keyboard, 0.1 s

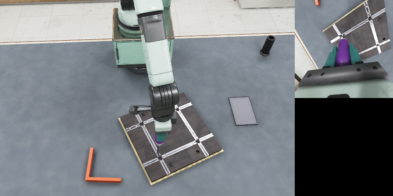R 45 881 486, 0 100 1, -9 -1 100, 34. Camera 1071, 0 81 58, 100 0 0

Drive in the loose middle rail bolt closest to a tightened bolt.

> x10
